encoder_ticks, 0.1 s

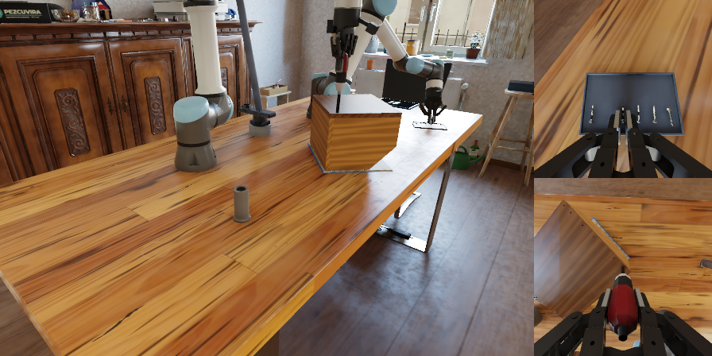R joints 17 -3 91 88 90 15, 465 -152 359, 0 0 -100, 4 -100 0, 30. L joints -54 25 112 120 61 -122, 548 663 30, 24 -48 -84, -90 -44 -1, 6. Camera 989 -1130 489, -58 69 -43, 76 64 1
2247,2012,3087,3048,3072,2224,30,1437,2335,3320,3418,2745,661,6

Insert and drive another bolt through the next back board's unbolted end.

2247,2012,3092,3053,3072,2224,20,1437,2335,3320,3418,2745,661,0
